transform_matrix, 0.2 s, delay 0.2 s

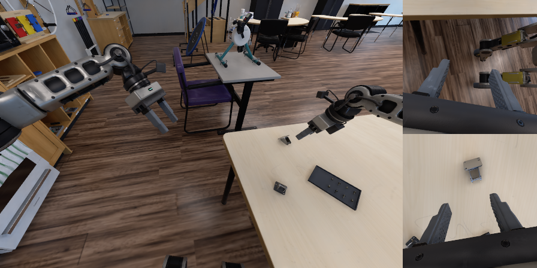R 563 -372 113, 26 17 -95, 53 -85 -1, 60. L 445 137 230, -26 -58 -77, -96 17 21, 61. Base. Head 5 45. Camera 121 7 518, 71 6 -71, 9 -100 0
right matrix: 0.811 0.527 0.256 0.563 0.499 -0.850 0.169 -0.372 0.307 -0.010 -0.952 0.113; gripper: 0.060
left matrix: -0.006 -0.964 -0.264 0.445 -0.795 0.165 -0.583 0.137 0.606 0.207 -0.768 0.230; gripper: 0.061
base: 0.000 0.000 0.000
head: 0.089 0.785

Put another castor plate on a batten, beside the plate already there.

right matrix: 0.689 0.549 0.474 0.608 0.451 -0.836 0.312 -0.361 0.567 -0.001 -0.823 0.070
left matrix: -0.006 -0.964 -0.265 0.446 -0.796 0.165 -0.583 0.136 0.606 0.207 -0.768 0.230
